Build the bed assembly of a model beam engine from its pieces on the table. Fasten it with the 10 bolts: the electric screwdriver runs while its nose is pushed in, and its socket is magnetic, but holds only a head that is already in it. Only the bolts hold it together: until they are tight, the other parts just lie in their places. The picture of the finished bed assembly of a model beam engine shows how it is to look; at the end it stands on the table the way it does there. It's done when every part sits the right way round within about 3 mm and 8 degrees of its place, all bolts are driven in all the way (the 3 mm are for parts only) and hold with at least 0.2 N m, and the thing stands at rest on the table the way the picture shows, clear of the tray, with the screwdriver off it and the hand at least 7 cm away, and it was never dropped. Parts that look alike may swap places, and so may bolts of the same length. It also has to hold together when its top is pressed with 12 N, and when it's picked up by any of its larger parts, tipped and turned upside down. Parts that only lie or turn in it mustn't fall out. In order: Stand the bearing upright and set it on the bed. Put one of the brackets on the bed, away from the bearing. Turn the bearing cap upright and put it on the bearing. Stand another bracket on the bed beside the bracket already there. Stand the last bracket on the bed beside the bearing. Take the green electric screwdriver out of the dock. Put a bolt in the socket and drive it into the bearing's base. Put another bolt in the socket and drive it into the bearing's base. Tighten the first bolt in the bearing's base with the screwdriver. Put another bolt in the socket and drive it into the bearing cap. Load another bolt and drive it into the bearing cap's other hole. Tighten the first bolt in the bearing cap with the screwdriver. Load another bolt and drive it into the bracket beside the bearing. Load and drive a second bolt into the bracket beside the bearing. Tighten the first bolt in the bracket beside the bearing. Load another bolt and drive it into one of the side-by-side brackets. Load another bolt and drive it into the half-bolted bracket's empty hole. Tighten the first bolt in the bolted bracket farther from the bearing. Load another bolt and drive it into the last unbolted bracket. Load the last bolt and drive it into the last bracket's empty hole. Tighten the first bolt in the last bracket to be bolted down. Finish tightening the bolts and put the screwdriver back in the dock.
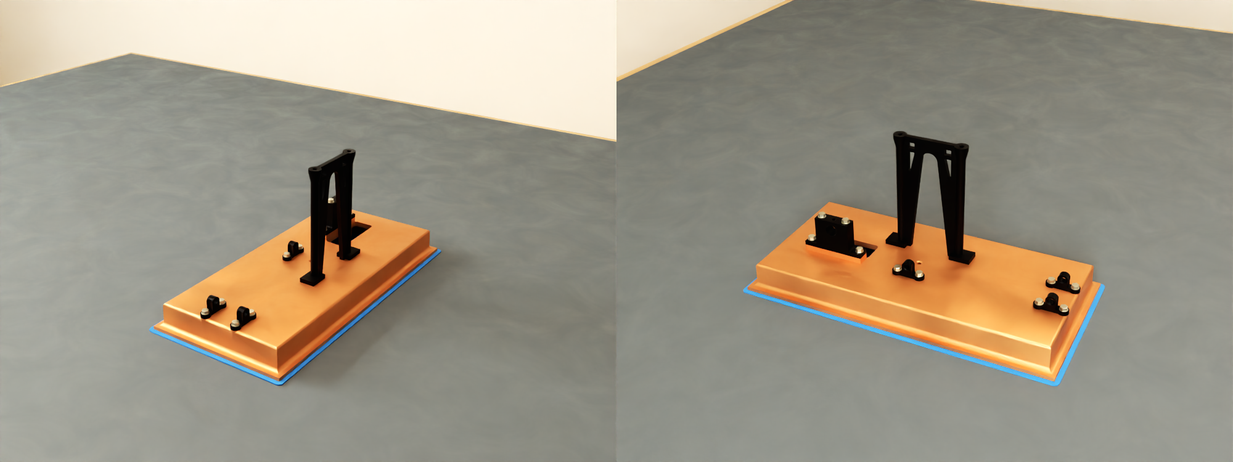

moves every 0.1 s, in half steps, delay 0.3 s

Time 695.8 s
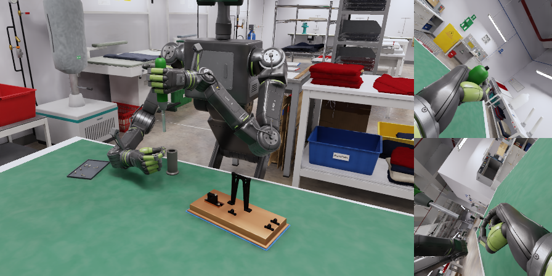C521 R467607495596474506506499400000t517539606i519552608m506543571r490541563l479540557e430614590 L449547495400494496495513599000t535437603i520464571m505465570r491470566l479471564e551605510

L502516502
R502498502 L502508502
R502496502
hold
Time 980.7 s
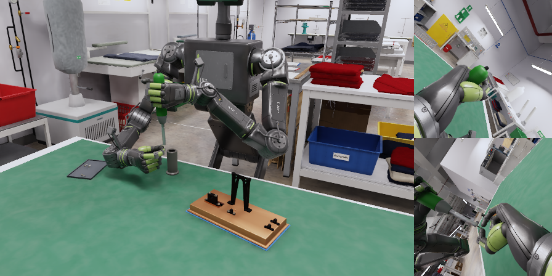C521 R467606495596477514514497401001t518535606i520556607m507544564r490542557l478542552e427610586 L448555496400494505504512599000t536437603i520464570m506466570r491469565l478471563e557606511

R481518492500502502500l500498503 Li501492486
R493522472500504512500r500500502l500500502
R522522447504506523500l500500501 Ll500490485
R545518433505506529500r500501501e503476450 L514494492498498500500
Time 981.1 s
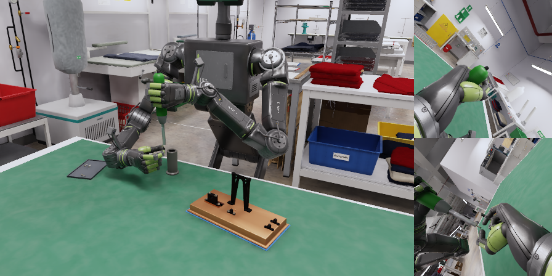C521 R466607494596477514514497401004t518533606i518561607m507544573r490539563l479539558e427610585 L448555496400494505504512599000t536437603i520464570m506466570r491469565l478471563e557606511

R553512430504508533500r500501501 L530490479498496500500e525488486
R555508431506510534500 L549488466500492498500m499489488
R557508431506510532500 L567486455500488498500e555484486
R555508431506510534500 L576490449500484498500
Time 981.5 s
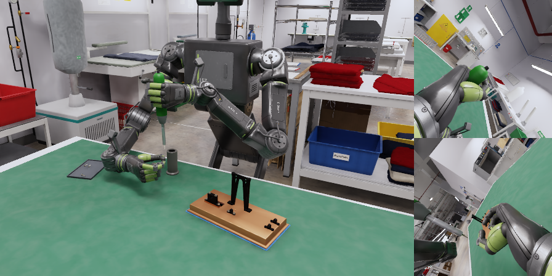C521 R471613482599494510510502401004t517533606i518561607m507543574r490540565l479539559e428605574 L450554494400494504503513599000t536437603i520464570m506466570r491469565l478470563e560606510

R556508429504508533500 L576492449498484500500e567484492
R553508432504508531500 L575492447498486500500m500489488
R550508440505508527500 L576492441500484498500
R539506454502508521500 L578494443500484498500e569476502
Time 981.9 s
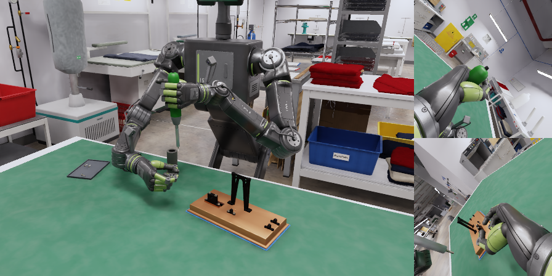C521 R481616468599515504503508400004t517533606i518561607m507543574r490540566l479539560e430600565 L462553485400494495495512599000t536437603i520464570m505466570r491469565l478470563e569604509

R528502471501506516500 L575496445500484498500
R515500486 L575496445498484500500e566474508
R505496497 L573500444498484500500l500490484
L575500445500486498500
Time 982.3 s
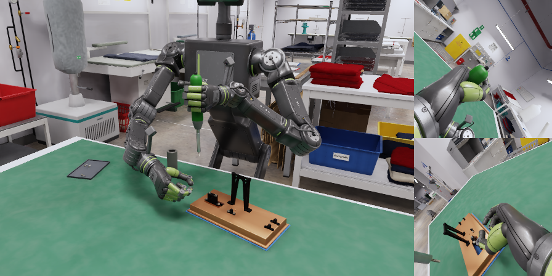C521 R492619454594534500496511401004t517533606i518561607m507543574r490540566l479539560e438592553 L479552471402494484483512598000t536437603i520464570m505466570r491469565l478470563e585600509

L577498445500486498500e558470515
L579496445500484498500i500492486
R499498504 L577498447500484498500e546472516
L574506449500484498500m500489488
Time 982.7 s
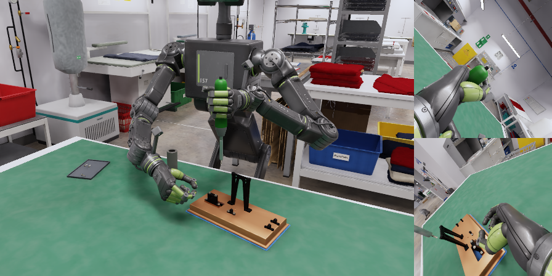C521 R494619451593538499495511401004t517533606i518561607m507543574r490540566l479539560e439591551 L498552455404494471471513595000t536437603i520464570m505466570r491469565l478470563e602593513

L572514450498484500500e523502529
L568530451498486500500
L563546455500486498500
L554560461500488498500i501492485
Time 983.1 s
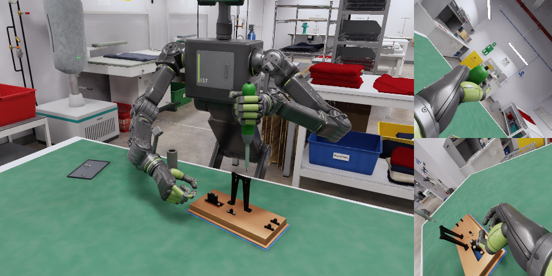C521 R494619451592538499495511401004t517533606i518561607m507543574r490540566l479539560e439590551 L514553444408494462461513591000t535437603i519464570m505466570r491469565l478470563e609590516

L544572469500490498500
L537574474500490500500
L530568479500492500500e463550536
L519556487
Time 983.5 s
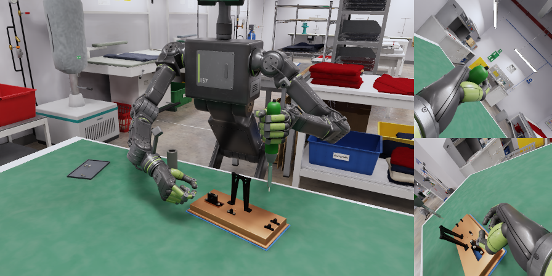C521 R494619451593538499495511401004t517533606i518561607m507543574r490540566l479539560e439590551 L528564433412494453453513587000t535437603i519464570m505466570r491469565l478470563e611595525

L507540497502498498500
L500522502
hold
Li501492486
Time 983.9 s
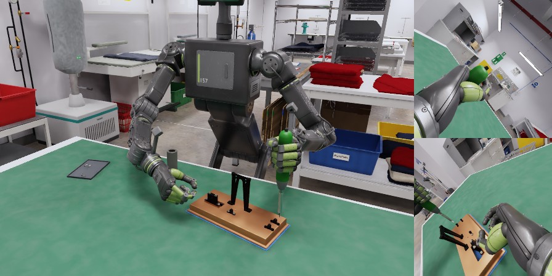C521 R494619451593538499495511401004t517533606i518561607m507543574r490540566l479539560e439591551 L535580427415493448448513584000t535437603i520464570m505466570r491469565l478470563e603607534

hold
hold
hold
hold
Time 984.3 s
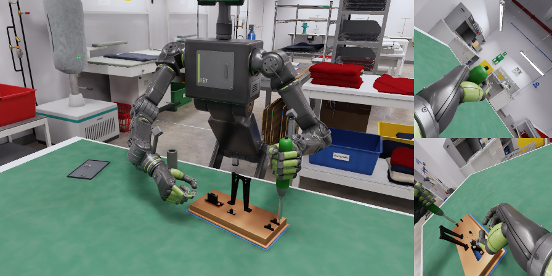C521 R494619451593538499495511401004t517533606i518561607m507543574r490540566l479539560e439591551 L535583427415494448448513584000t535437603i520464570m505466570r491469565l478470563e602608535

hold
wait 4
Li502492486
Ll501490484
hold
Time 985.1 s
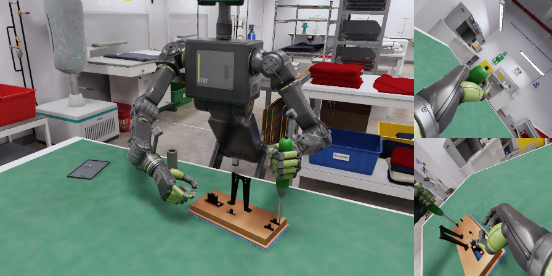C521 R494619451593538499495511401004t517533606i518561607m507543574r490540566l479539560e439590551 L535583427415494448448513584000t536437603i520464570m505466570r491469565l479470563e602608534

Lm500489488
hold
Li501492486
Ll500490484
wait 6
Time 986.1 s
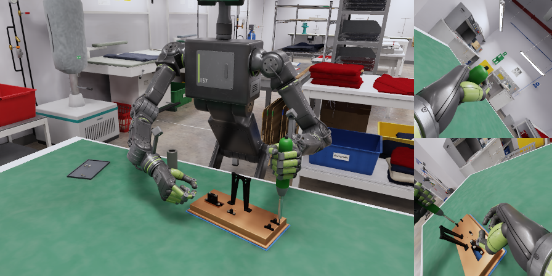C521 R494619451593538499495511401004t517533606i518561607m507543574r490540566l479539560e439591551 L535583427415494448448513584000t536437603i520464570m506466570r491469565l479470563e602608534

hold
Li501492486
hold
L497496504
L495496503
L495498503
hold
L498500502
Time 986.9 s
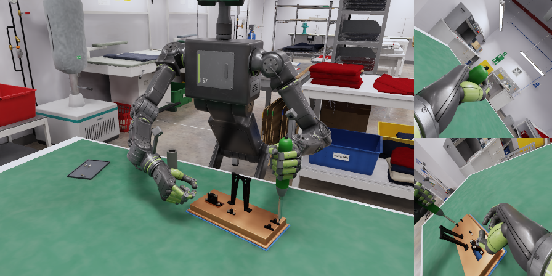C521 R494619451593538499495511401004t517533606i518561607m507543574r490540566l479539560e439591551 L535583427415494448448513584000t536437603i520464570m506466570r491469565l479470563e602608534

L498502502l499491484
hold
hold
hold
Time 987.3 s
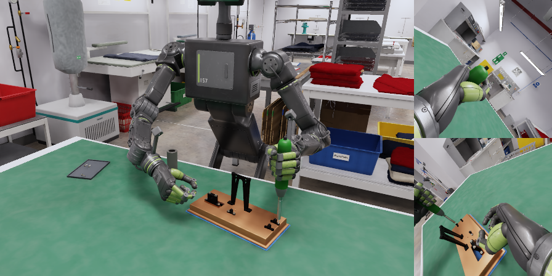C521 R494619451593538499495511401004t517533606i518561607m507543574r490540566l479539560e439591551 L534584427415494448448513584000t536437603i520464570m506466570r491469565l479470563e601609535

Ll500490485
Li500492486
hold
Ll501490485
hold
Li501492486r498488488
Ll500490484
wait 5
Lr499487488
hold
hold
hold
Li501492486
hold
L500498502
L500502502
L500502502
hold
L500498502l500490485
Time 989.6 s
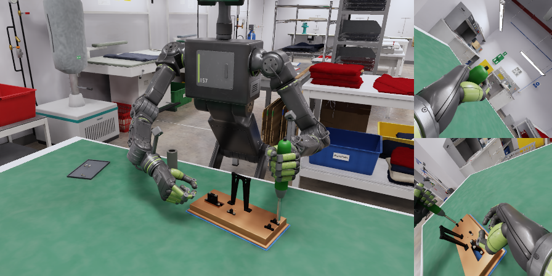C521 R494619451593538499495511401004t517533606i518561607m507543574r490540566l479539560e439590551 L534584427415494448448513584000t535437603i520464570m506466570r491469565l479470563e600609535

hold
L500500502
L499500504
hold
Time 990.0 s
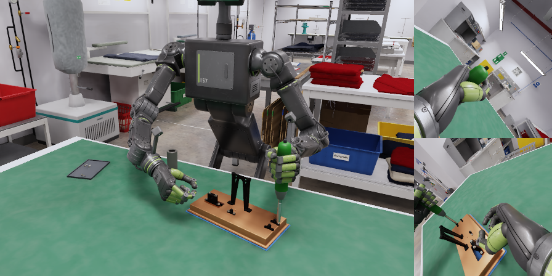C521 R494619451593538499495511401004t517533606i518561607m507543574r490540566l479539560e439590551 L534585426415494448448513584000t535437603i520464570m506466570r491469565l479470563e600609535

hold
L500498502m500488489
hold
hold
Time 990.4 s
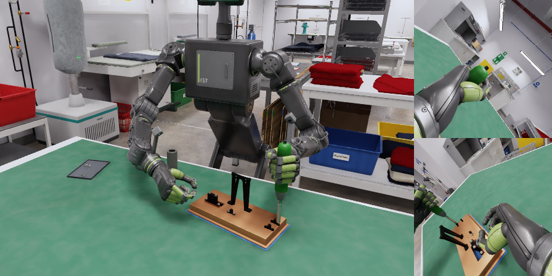C521 R494619451593538499495511401004t517533606i518561607m507543574r490540566l479539560e439590551 L534586427415494448448513584000t535437603i520464570m506466570r491469565l479470563e599609535

hold
Li502492486m499489488
L499496504
L497494504
L497492504
L499492504i501492486
hold
L499498504m500489488r498487488
L499500504
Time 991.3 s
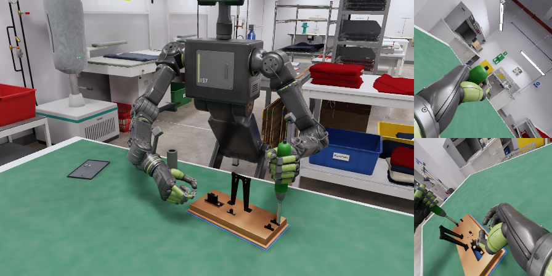C521 R494619451593538499495511401004t517533606i518561607m507543574r490540566l479539560e439590551 L534585427415494448448513584000t536437603i520464570m505466570r491469565l479470563e600609535

hold
L500498502
hold
hold
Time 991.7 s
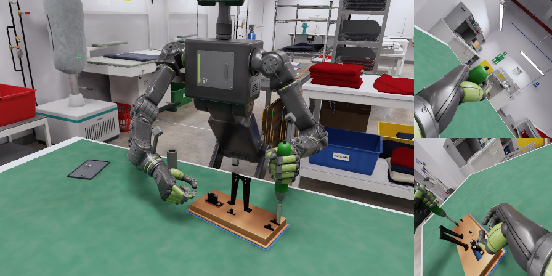C521 R494619451593538499495511401004t517533606i518561607m507543574r490540566l479539560e439590551 L534586427415494448448513584000t536437603i520464570m505466570r491469565l479470563e599610536

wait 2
Li501492486
L498498502
L496500501
L496502501
L496504501
hold
L498504502
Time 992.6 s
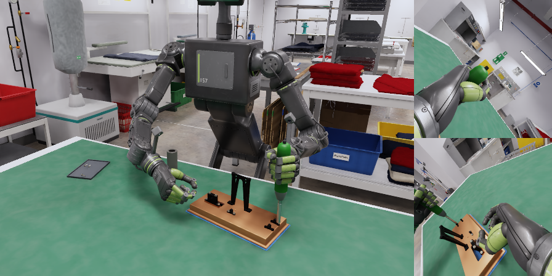C521 R494619452593538499495511401004t517533606i518561607m507543574r490540566l479539560e439590551 L534586426415494448448513584000t536437603i520464570m505466570r491469565l479470563e599609535

hold
L500504502
hold
L499504504
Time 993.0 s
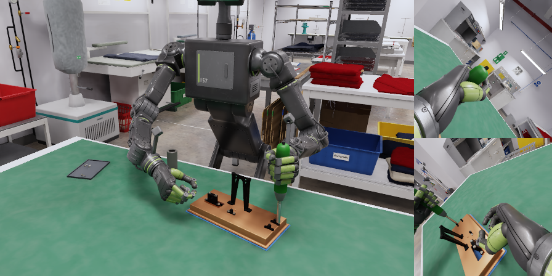C521 R494619452593538499495511401004t517533606i518561607m507543574r490540566l479539560e440590551 L534586426415495448448513584000t536437603i520464570m505466570r491469565l479470563e599609535

Lm500489488l500491484
Lr499487489
L500504502
hold
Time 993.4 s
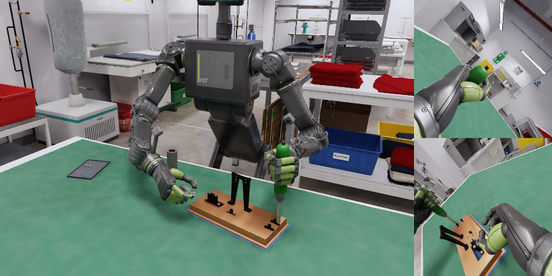C521 R494619452593538499495511401004t517533606i518561607m507543574r490540566l479539560e440590551 L534587426415495448448513584000t536437603i520464570m505466570r491469565l479470563e599609535

hold
Li500492486
hold
hold
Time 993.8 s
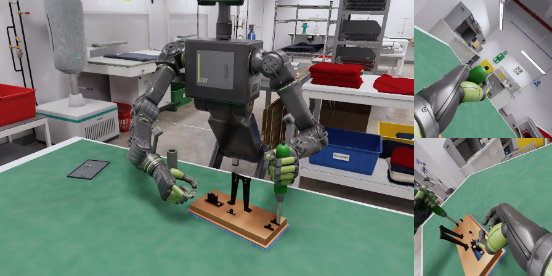C521 R494619452593538499495511401004t517533606i518561607m507543574r490540566l479539560e440590551 L534587426415495448448513584000t536437603i520464570m506466570r491469565l478471563e599610535

hold
Lr498488488
Li501492486
hold
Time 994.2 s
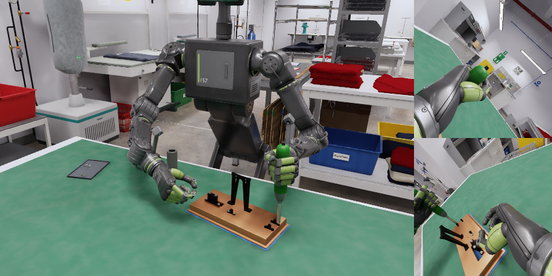C521 R494619452593538499495511401004t517533606i518561607m507543574r490540566l479539560e440590551 L534587426415495448448513584000t535437603i519464570m506466570r491469565l478471563e599610535

hold
hold
hold
hold
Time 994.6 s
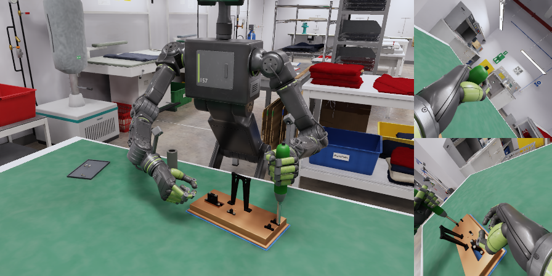C521 R494619452593538499495511401004t517533606i518561607m507543574r490540566l479539560e440590551 L534587426415495448448513584000t535437603i520464570m506466570r491469565l478471563e599610535

Ll500490484
hold
hold
hold
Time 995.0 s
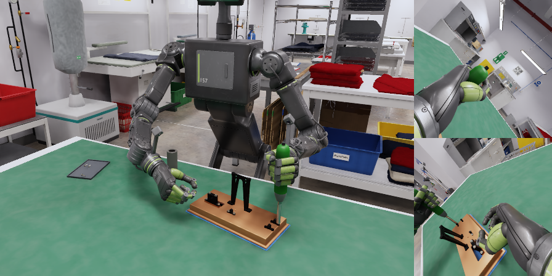C521 R494619452593538499495511401004t517533606i518561607m507543574r490540566l479539560e440590551 L534587426415495448448513584000t535437603i520464570m506466570r491469565l478471563e599610535

hold
hold
Lr499487488
hold
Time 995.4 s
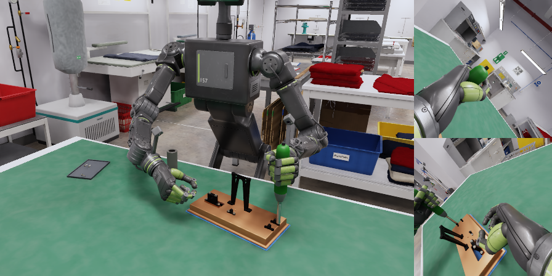C521 R494619452593538499495511401004t517533606i518561607m507543574r490540566l479539560e440590551 L534587426415495448448513584000t535437603i520464570m506466570r491469565l479470563e599610535

Ll501490484
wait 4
Li501492486
hold
Ll500490485
R497498506500498502500t500499500i500502500
R489498516495492503500 L501496504
R479498529489484504500 L503492505
R470498541485478505500t500499500 L503490505
R464498550480472507500 L501488504
R458498553480470507500 L501486506
R458498553480470507500 L499482506
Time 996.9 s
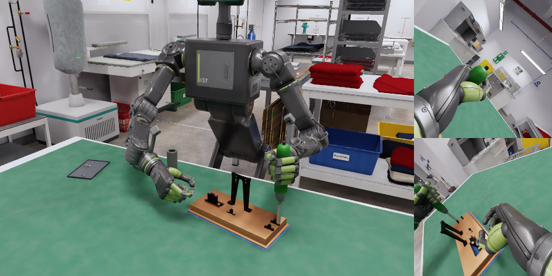C521 R491620456591541505503506400006t517532606i518563607m507543574r490540566l479539560e436592553 L534586426415495448448513584000t535437603i520464570m506466570r491469565l479470563e599610536

R459502556480470507500 L497486504
R462504554480470507500e476494508 L498486502
R460502552480470507500 L500482500
R457500547480470507500 L500480502r498488488
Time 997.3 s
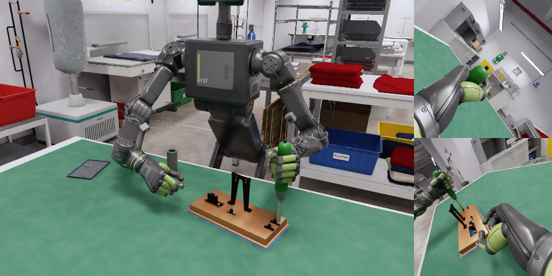C521 R483620466587547516522494403007t517531606i518563607m507543574r490540566l479539560e432593556 L534585427415493448448513584000t535437603i520464570m506466570r491469565l479470563e600609536

R455502545480470507500 L499480504
R453504544480470507500 L499484504l499491485
R454502542480470507500 L497490504
R454500542482470507500
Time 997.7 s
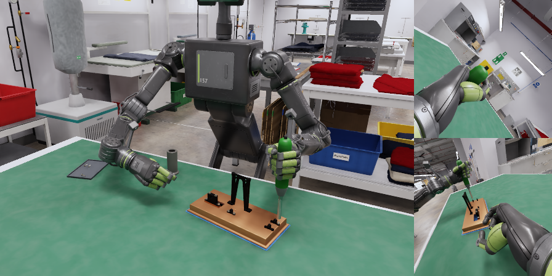C521 R472622479578556529546480414007t517531606i518563607m507543574r490540566l479539560e426591559 L534582427415494448448513584000t535437603i520464570m505466570r491469565l479470563e602607534

R452502542482470507500
R450502542480470507500 Lm500488489l500490485
R452502540480470509500
R452502538480470509500
